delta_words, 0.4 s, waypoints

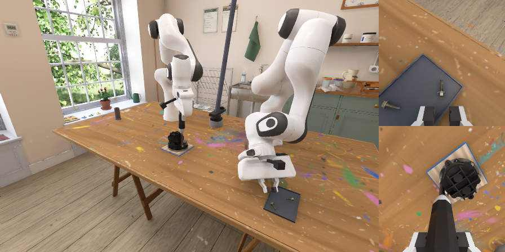R -34 294 859, 0 100 0, -30 0 95, 30. L 284 441 510, 6 71 -70, -100 0 -9, 16. Camera 1252, 0 37 93, 100 0 0

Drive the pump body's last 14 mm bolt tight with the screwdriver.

R down 10 tipaway 0 close 30 L right 0
